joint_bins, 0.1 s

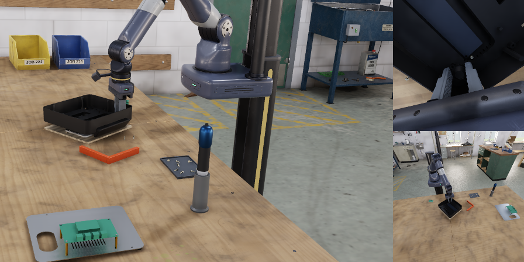R joints -25 58 80 0 43 -160, 508 205 49, -1 -1 -100, 9 -100 1, 27. Torso joints 528. Base. Camera 1053 1991 664, -40 -85 -33, -91 40 8

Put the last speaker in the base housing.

128 128 128 128 128 128 0 128 128 128 128
